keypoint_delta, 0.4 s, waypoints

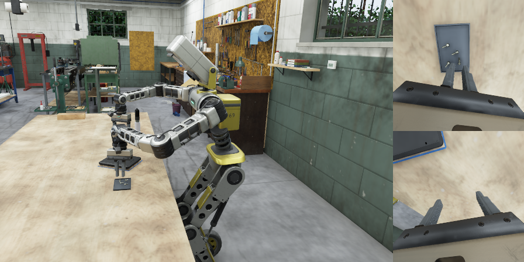R -444 522 1746, 0 100 1, -96 0 29, 80. L -349 596 1306, 0 99 -13, -100 1 7, 18. Base. Camera 1395, 1 28 96, 100 -2 0

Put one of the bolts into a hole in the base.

R500500500 L500512499501500497502501503 B500500500
